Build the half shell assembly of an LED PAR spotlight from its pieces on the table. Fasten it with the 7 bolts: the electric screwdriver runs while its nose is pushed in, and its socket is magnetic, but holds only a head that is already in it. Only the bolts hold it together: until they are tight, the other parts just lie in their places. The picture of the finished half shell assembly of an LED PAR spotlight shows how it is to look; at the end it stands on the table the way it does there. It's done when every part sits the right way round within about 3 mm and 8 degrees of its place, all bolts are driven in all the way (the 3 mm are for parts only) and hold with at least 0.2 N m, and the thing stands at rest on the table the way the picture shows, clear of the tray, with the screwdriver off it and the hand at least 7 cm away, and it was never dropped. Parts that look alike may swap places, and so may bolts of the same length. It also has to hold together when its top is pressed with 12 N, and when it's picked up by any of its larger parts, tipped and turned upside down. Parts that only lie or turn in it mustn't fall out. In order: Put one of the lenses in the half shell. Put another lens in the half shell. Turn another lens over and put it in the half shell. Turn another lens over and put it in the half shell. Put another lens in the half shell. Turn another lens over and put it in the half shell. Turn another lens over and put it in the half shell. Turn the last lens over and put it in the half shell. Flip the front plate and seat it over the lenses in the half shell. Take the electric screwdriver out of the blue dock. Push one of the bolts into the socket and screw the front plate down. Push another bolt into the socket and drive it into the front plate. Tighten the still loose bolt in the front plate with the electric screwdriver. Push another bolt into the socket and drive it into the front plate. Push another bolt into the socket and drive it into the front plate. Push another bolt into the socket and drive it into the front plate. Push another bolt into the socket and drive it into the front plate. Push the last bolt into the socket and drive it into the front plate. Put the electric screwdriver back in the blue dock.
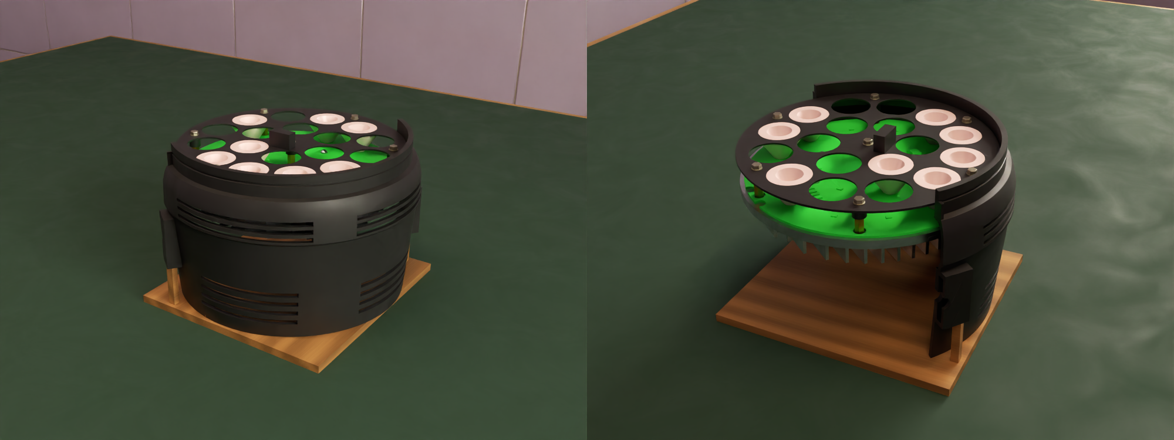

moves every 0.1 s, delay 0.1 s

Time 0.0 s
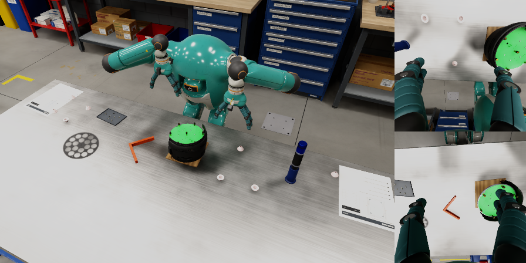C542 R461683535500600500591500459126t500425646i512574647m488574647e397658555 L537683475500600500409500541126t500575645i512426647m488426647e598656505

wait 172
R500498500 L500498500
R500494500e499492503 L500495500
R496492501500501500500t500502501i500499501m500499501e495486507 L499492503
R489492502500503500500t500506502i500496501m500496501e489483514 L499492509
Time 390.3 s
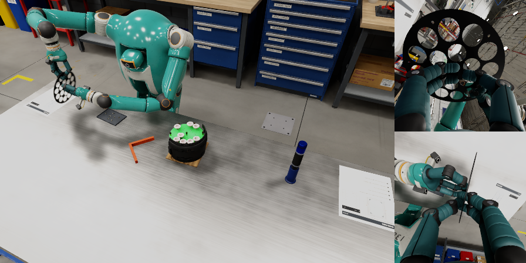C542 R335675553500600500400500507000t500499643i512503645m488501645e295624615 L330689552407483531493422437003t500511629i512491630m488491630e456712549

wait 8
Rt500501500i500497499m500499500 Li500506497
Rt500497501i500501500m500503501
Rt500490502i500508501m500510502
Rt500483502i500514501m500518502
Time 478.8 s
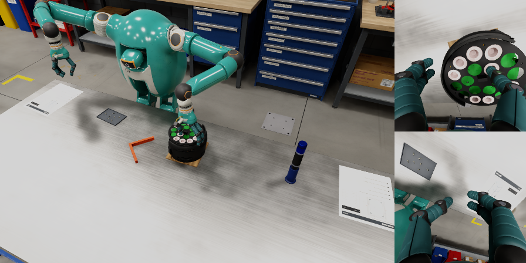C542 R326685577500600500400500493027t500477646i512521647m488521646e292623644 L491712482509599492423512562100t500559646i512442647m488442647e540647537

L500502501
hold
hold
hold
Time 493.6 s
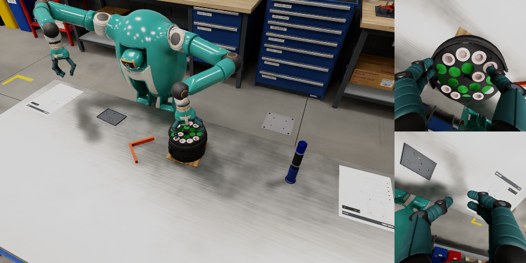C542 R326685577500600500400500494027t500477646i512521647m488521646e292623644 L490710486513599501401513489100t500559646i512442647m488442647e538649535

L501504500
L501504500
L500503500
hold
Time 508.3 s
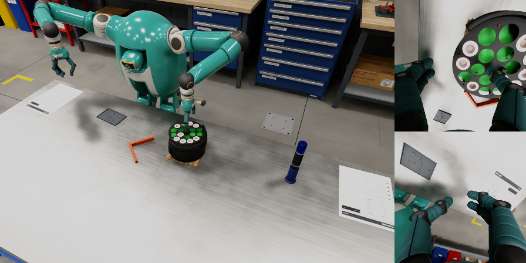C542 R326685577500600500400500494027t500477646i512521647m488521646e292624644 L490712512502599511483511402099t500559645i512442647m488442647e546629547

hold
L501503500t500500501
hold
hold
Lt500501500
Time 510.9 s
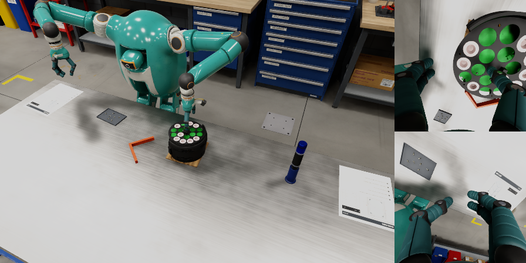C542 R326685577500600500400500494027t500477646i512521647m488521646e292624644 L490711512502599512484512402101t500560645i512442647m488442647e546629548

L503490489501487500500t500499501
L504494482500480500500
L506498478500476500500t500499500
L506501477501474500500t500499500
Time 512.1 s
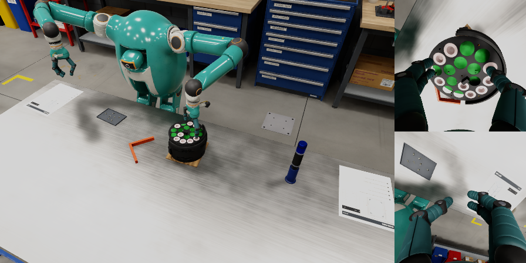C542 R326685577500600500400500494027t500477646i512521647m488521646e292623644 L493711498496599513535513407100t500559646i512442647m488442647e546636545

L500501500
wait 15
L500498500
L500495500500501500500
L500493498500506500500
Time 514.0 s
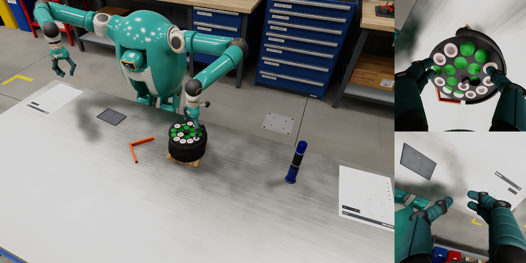C542 R326685577500600500400500494027t500477646i512521647m488521646e292624644 L493710498496599513535513407100t500559646i512442647m488442647e546636545

L500492496499514500500
L500494494499522500500
L500497493499527501500
L500502493500527500500
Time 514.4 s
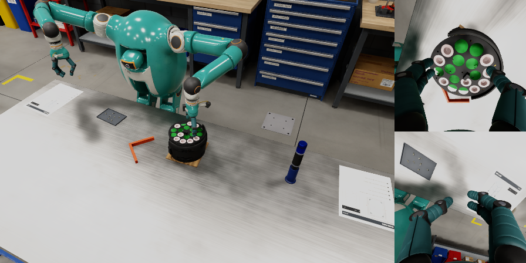C542 R326685577500600500400500494027t500477646i512521647m488521646e292623644 L493707497498599512512512401100t500559646i512442647m488442647e545637544

L500505494500521500500
L500508496500513500500
L500508499500506500500
L500506500
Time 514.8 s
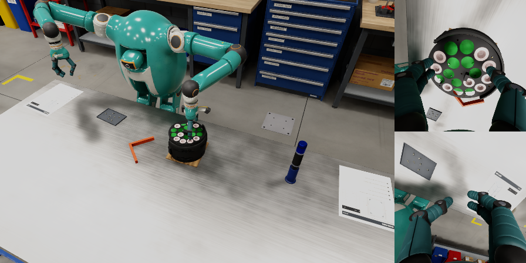C542 R326685577500600500400500493027t500477646i512521647m488521646e292624644 L494710494501599512485513402100t500559646i512442647m488442647e544643541

hold
hold
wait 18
L500501500
L500503500
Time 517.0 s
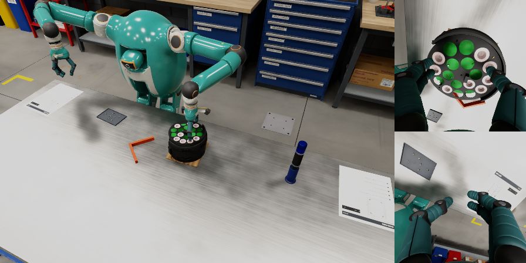C542 R326685577500600500400500494027t500477646i512521647m488521646e292624644 L494711494501599512485512402100t500559646i512442647m488442647e544643541

L500504500
L500503500
L500502500
hold
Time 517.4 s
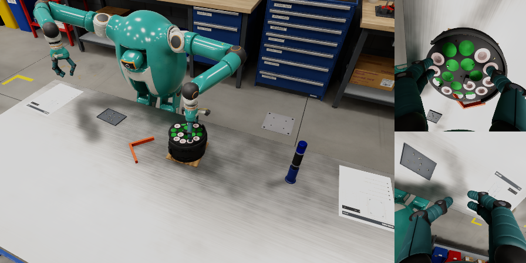C542 R326685577500600500400500494027t500477646i512521647m488521646e292624644 L494712494501599512485512402100t500559646i512442647m488442647e544644541

hold
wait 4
L500501501
hold
L500501500
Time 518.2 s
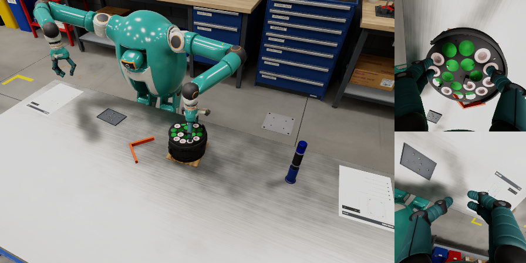C542 R326685577500600500400500494027t500477646i512521647m488521646e292624644 L494712495501599512485512402100t500559646i512442647m488442647e544644541

hold
L500501500
L500502500
L499502500500500500500
Lt500500499
hold
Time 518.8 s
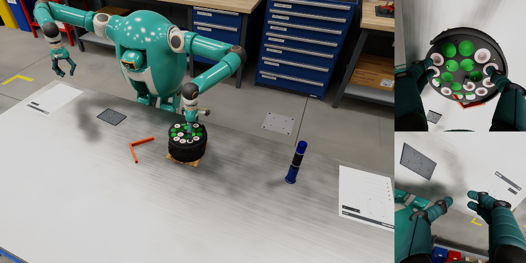C542 R326685577500600500400500494027t500477646i512521647m488521646e292624644 L493712495501599512485512402099t500559646i512442647m488442647e544644541

hold
L500501501
L501501501
L501501501t500500501
L501501501t500500501
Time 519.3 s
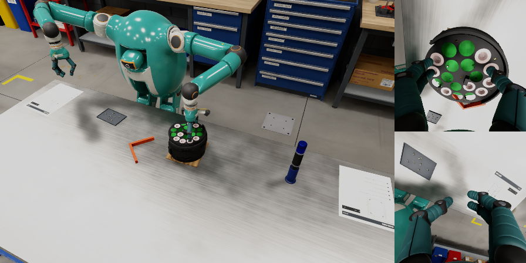C542 R326685577500600500400500494027t500477646i512521647m488521646e292624644 L493713495501599512485512402100t500559645i512442647m488442647e544643541

hold
L500502500
hold
Lt500499501
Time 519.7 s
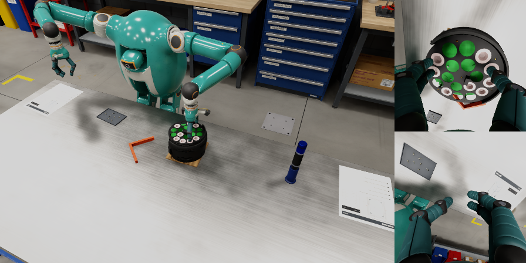C542 R326685577500600500400500494027t500477646i512521647m488521646e292624644 L493713495501599511485511402100t500559646i512442647m488442647e544643541

hold
hold
L500502500
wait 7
Lt500500499
hold
hold
hold
hold
Lt500500501
hold
hold
hold
L500500500
L500496500
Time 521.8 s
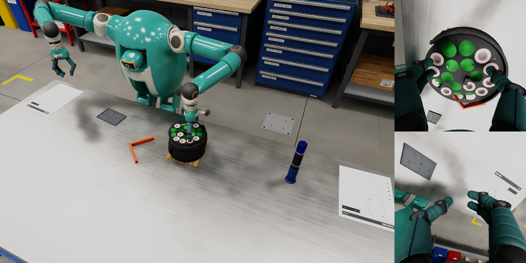C542 R326685577500600500400500494027t500477646i512521647m488521646e292624644 L493712495501599511485511402100t500559646i512442647m488442647e544643541

L500493500501501499500
L500494500
L500498500501500500500
hold
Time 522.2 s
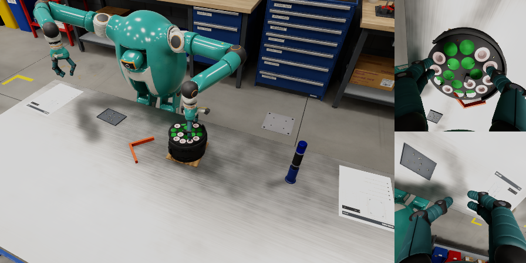C542 R326685577500600500400500494027t500477646i512521647m488521646e292624644 L493710495502599512484513402100t500559646i512442647m488442647e544643541

L500500500
hold
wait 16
L500500500499500500500
hold
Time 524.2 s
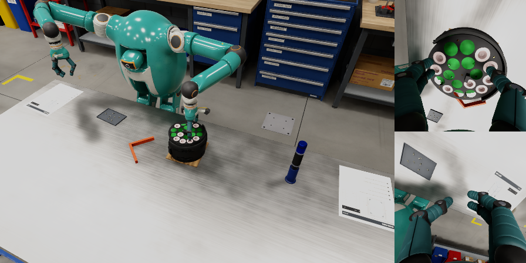C542 R326685577500600500400500494027t500477646i512521647m488521646e292624644 L493710495502599513484513402100t500559646i512442647m488442647e544643541

hold
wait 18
L500501500
L500503500
L500504500
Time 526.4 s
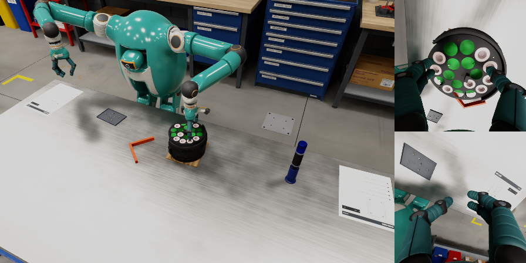C542 R326685577500600500400500494027t500477646i512521647m488521646e292624644 L493711495502599512484512402100t500559646i512442647m488442647e544643541

L499504499
L499504499
hold
hold
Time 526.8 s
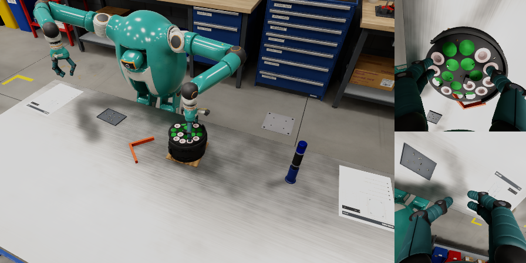C542 R326685577500600500400500493027t500477646i512521647m488521646e292624644 L493712495502599512484512402099t500559646i512442647m488442647e544644541

hold
L500500500500500500500
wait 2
L500501500
Lt500501499
L500501501
L500501501
L500501500
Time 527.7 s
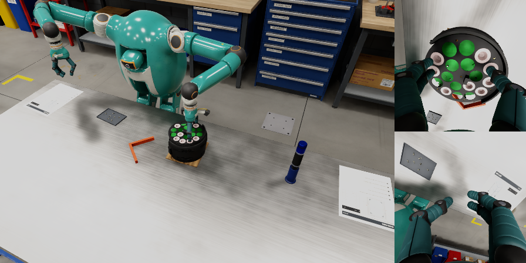C542 R326685577500600500400500493027t500477646i512521647m488521646e292624644 L493712495502599512485512402100t500559645i512442647m488442647e544644541

hold
L500501500
Lt500500501
L501501500
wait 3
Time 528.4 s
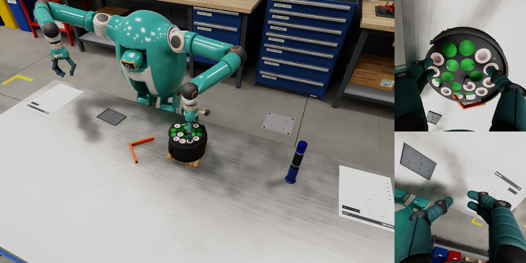C542 R326685577500600500400500494027t500477646i512521647m488521646e292624644 L493712495502599511484511402100t500559646i512442647m488442647e544644541

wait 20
Lt500500499
L502501500
hold
L502501500
hold
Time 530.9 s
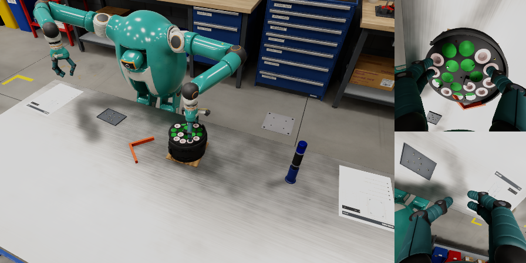C542 R326685577500600500400500493027t500477646i512521647m488521646e292624644 L494713495502599512484512402099t500559645i512442647m488442647e544643541

L501501500t500500501
hold
hold
hold
hold
hold
hold
hold
Lt500501500
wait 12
L500499499t500502500
L500495500
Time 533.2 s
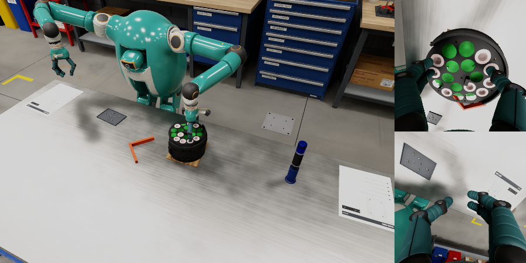C542 R326685577500600500400500494027t500477646i512521647m488521646e292624644 L494713495502599511484512402099t500559646i512442647m488442647e544643541

L501493500
L500495500
L500498500t500499500
hold
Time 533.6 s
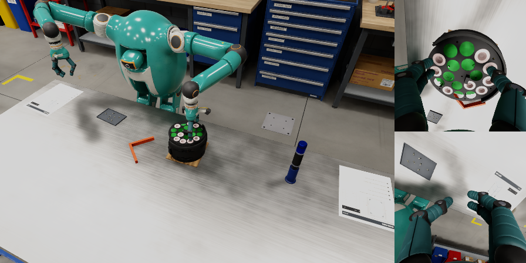C542 R326685577500600500400500493027t500477646i512521647m488521646e292624644 L494711495502599512484512402101t500560646i512442647m488442647e544642541

hold
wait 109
R497498501 L500497499t500501500i500498500m500498500
R492495502 L500490499
R484491504 L500479500t500505500i500495500m500495500
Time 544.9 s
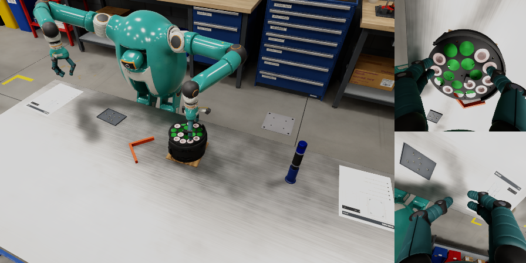C542 R324684578500600500400500494027t500477646i512521647m488521646e292623645 L494709494502599512484512402102t500560646i512441647m488441647e544641541

R474485506 L500467500
R464481509 L499456500t500507500i500494500m500493500
R458482511 L499449500t500506500i500494500m500493500
R455487512 L499448500t500505500i500495500
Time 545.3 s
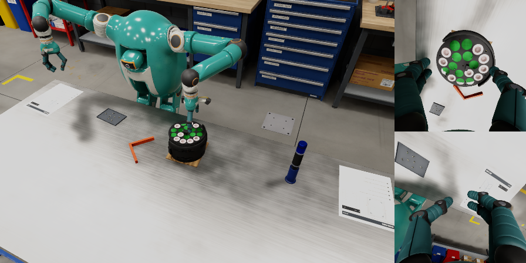C542 R310676581500600500400500494027t500477646i512521647m488521646e294621654 L494691494502599511484512402117t500568646i512434647m488433647e544634542

R454496512 L499452500t500506500i500494500m500494500
R454504511 L500460500i500495500
R457510510 L501472500t500504500i500496500m500496500
R465511509 L501483500i500498500
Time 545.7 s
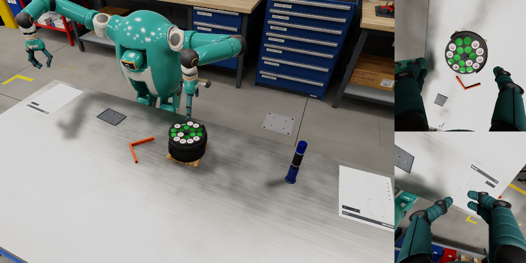C542 R291677586501600500400501493027t500477646i512521647m488521646e296620660 L494674495502599512485512402126t500574645i512427647m488427647e542631542

R476508506 L500493500
R486505503
R494502501
hold
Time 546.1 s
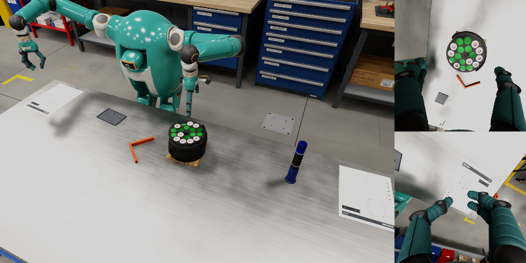C542 R284680587500600500400500493027t500477646i512521647m488521646e296620661 L494672495502599512485512402126t500575645i512426647m488426647e542631541

hold
hold
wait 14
B499503500
B498508500
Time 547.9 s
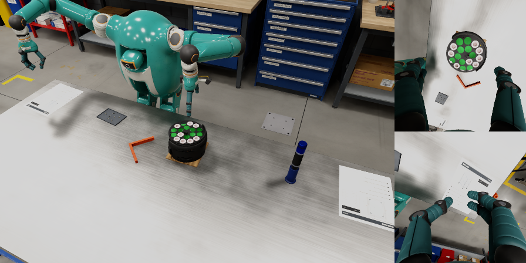C542 R284680587500600500400500493027t500477646i512521647m488521646e297620661 L494672495502599512485512402126t500575645i512426647m488426647e542631541

B496514500
B495518500
R502499500 B494522500
B493526500
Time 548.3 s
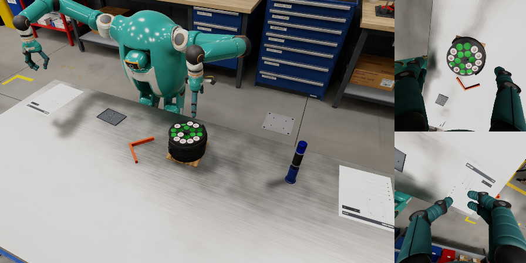C542 R291680586500600500400500493027t500477646i512521647m488521646e304620660 L502672493502599512484512402126t500575645i512426647m488426647e550631540

B493529500
B492532500
B491534500
B490536500
